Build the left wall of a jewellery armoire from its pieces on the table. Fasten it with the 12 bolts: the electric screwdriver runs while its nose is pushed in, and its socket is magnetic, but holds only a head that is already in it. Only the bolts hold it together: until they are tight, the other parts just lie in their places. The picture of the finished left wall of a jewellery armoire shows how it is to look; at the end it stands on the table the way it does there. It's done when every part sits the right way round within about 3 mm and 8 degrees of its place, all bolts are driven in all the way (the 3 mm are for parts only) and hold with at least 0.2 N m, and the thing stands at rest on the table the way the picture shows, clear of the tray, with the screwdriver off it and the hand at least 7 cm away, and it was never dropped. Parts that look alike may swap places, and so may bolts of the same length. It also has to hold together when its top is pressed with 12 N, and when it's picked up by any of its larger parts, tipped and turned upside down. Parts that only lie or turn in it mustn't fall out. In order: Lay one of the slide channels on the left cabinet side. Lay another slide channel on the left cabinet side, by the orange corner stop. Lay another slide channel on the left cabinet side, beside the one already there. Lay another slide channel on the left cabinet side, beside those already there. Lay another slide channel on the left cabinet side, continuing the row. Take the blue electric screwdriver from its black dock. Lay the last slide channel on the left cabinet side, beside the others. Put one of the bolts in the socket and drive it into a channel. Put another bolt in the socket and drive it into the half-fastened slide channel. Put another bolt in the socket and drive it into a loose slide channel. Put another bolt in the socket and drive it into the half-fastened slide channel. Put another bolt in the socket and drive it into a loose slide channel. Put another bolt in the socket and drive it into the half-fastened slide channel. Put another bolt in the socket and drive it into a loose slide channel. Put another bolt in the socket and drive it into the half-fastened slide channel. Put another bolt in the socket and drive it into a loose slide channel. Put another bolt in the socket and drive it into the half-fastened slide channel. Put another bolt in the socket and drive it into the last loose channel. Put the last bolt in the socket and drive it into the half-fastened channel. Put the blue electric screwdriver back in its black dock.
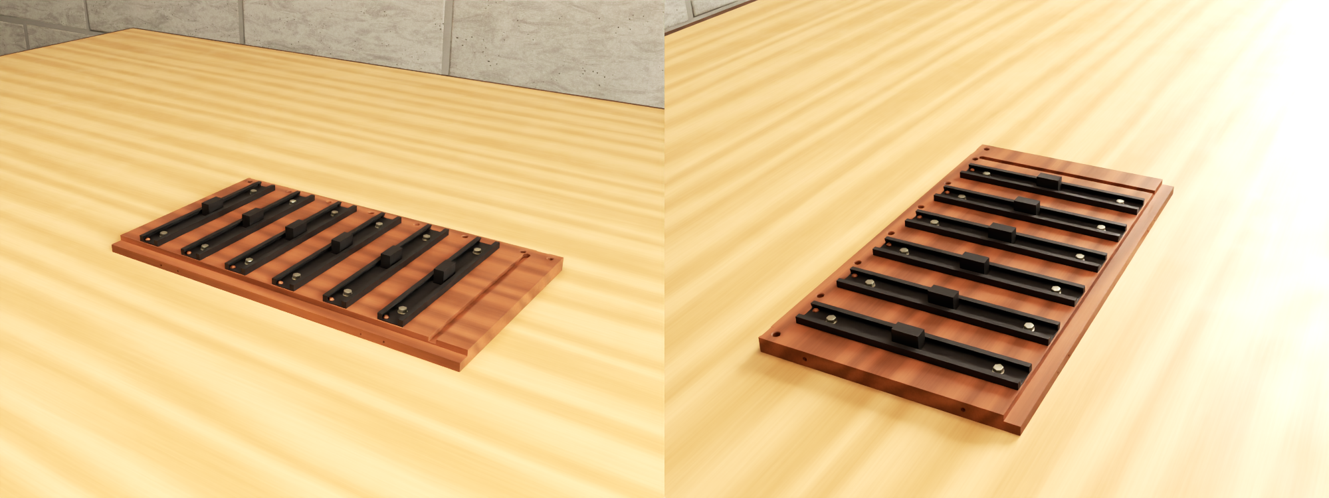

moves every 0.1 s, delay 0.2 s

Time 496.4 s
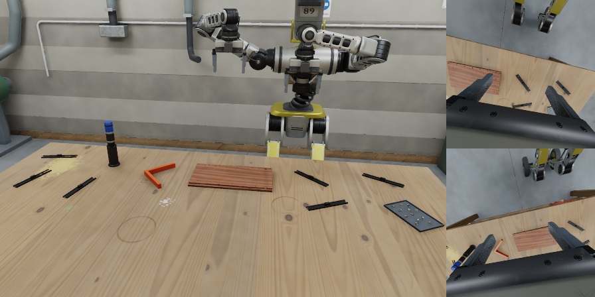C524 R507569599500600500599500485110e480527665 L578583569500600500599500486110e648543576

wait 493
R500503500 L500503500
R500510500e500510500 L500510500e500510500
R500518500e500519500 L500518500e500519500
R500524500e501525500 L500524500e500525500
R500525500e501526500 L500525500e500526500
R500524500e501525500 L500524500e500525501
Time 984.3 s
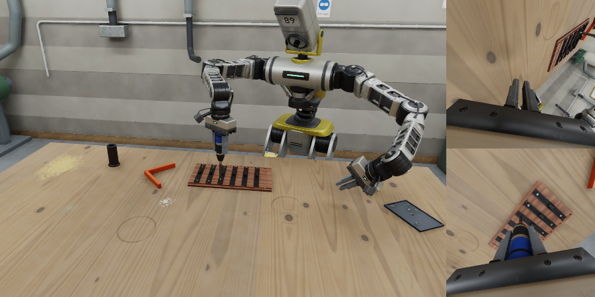C524 R498624517501600500430500571031e489566588 L603645492452569554436430532009e665590522

L550506478504475474495
L550506478502473475500
L549505478500472476500
L549505478500472476500
L546506479500474478500
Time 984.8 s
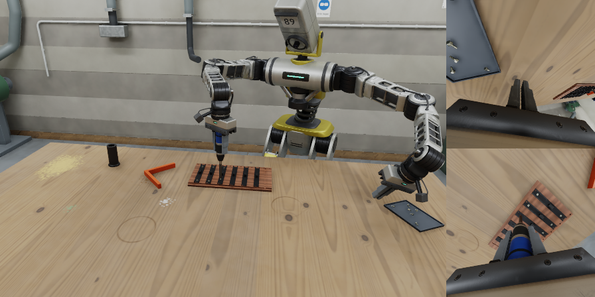C524 R498624517501600500430501571031e490565588 L630648480467585540406469488005e671584523

L539507482500478482500
L529508487499484487500
L517507493499490492500
L507505497
L502502499500499499500
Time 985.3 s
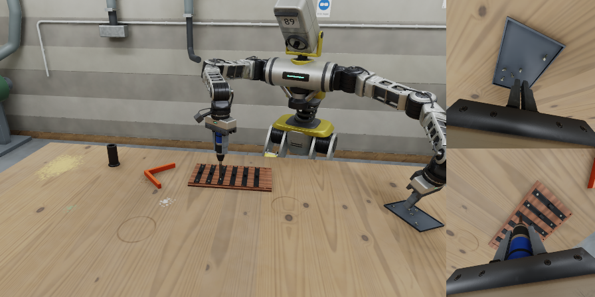C524 R498624517501600500430500571031e490565588 L650651471482594530413499451005e672582524

L500501500
hold
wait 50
R500500500
R500501499 L500502500
R500502499 L500503500
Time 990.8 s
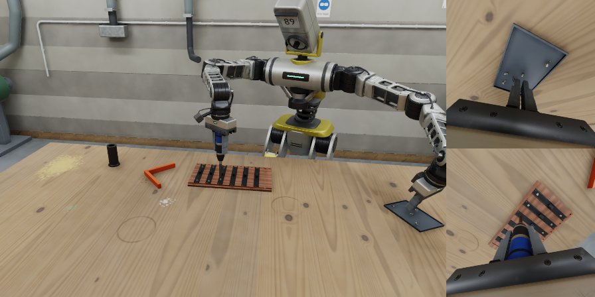C524 R498624517501600500430500571031e490565588 L651652471483594529414500449005e671582523

R500503499 L499505500500499500500
R500503500 L499506500499499500500
R500503500 L500506500498500499500
R500503500 L501505499496500497500
L501503498493500496500
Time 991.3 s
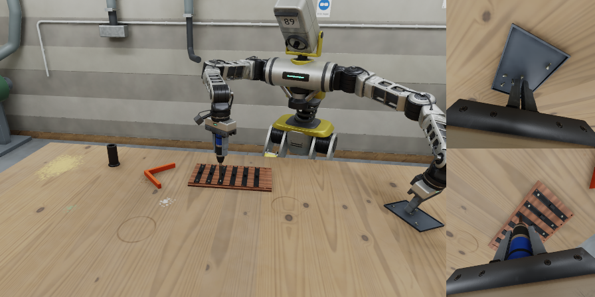C524 R498626516501600500430501571031e490566588 L651655471483594528414500448005e671583523

R500500499 L501502497491500495500
R501499500 L502501497491500495500
R501500501 L502501497491500495500
R500499502 L502501497491500495500
R499499501 L502501498492500495500
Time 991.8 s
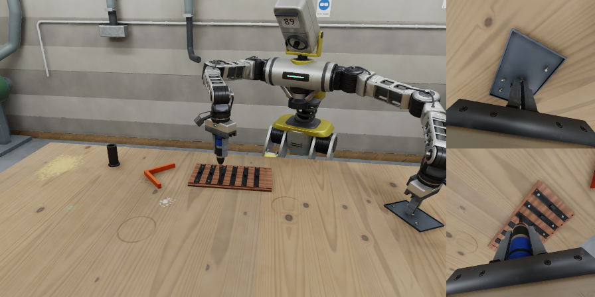C524 R498627517501600500430500571031e490567588 L651656469491598516414500449005e676581526

R498499500 L501501499494500497500
R499499498 L501501499497500498500
R501499498 L501502499
R502500499
R502500501
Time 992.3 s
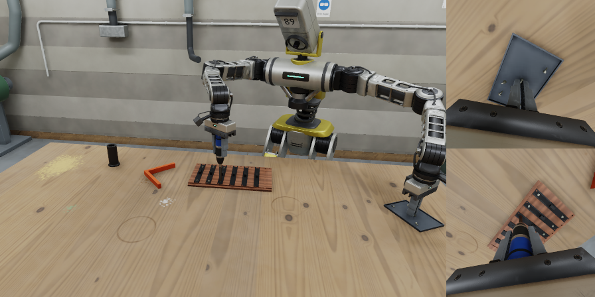C524 R498627516501600500430501571031e490567588 L652657468497600505414500449004e680580529

R501499502 L500501500500500500497
R499499502
R498499500
R498500498
R500500498
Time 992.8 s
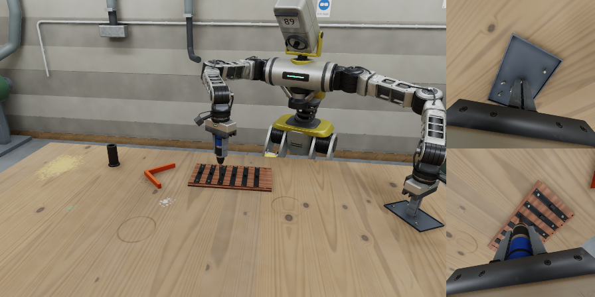C524 R498627517501600500430501571031e489567588 L652657468498600505414500449002e680580529

R501500499
R501500500
R500500501
hold
hold
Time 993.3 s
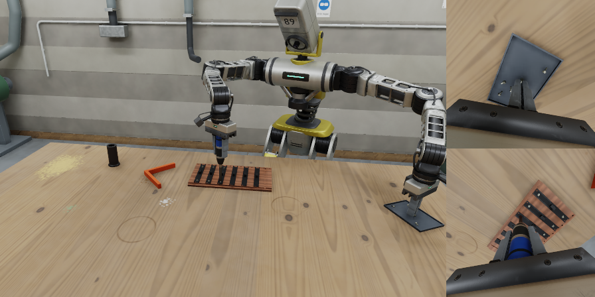C524 R498627517501600500430500571031e490567588 L652657468497600505414500449002e680580529

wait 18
L500499501
R500500500 L500495501
R500501500 L494490503500504502500e502493501
R500502500 L485486506501509504500
R500503500 L473488511502516507500
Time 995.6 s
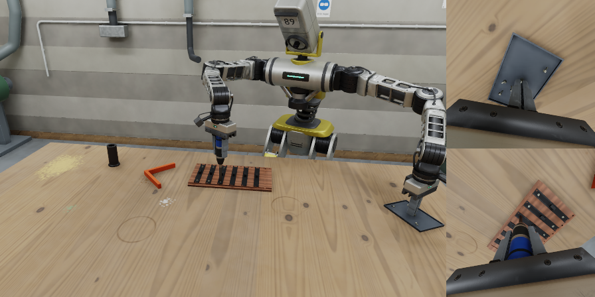C524 R498628517501600500430501571031e490567588 L652656469498600505414501449002e680580529

R500504500 L463491516504523510500
R500505500 L455492521505528512500
R500506500 L452493523505530513500
R500507500 L450495524504530514500
R500507500 L450496524504530515500
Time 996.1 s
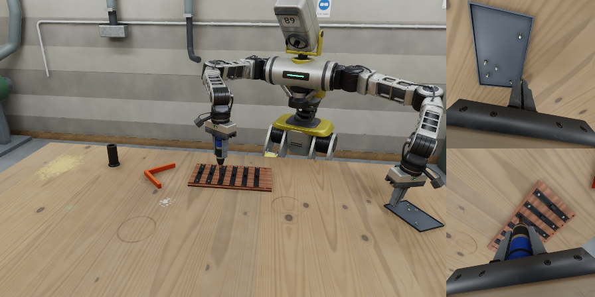C524 R498628517501600500430500571031e490567588 L637650475486598512403489479002e680578529

L450495523502530517500
R499506500 L451495522500529518500
L452495523499528519500
R500506500 L452494523499528520500e484506492
L452494523499527521500
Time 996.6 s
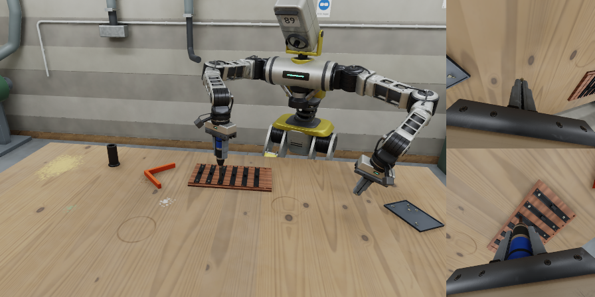C524 R498629517501600500430501571031e490568588 L610647488470591529413462531002e673581524

L451494523498527521500
L451495523496525522500
L451495523495524524500
L451494523494523525500
L451493522493522525500
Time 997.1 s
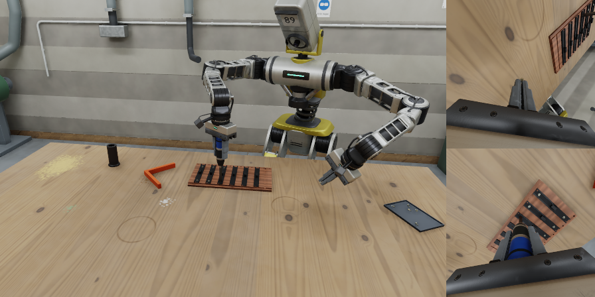C524 R498629517501600500430500571031e490567588 L584644500456578544458439567002e663587520

L451493522493521526500
L452494522493521526500e471516497
L452494522492519527500
L451493522490517528500
L452493522490515529500
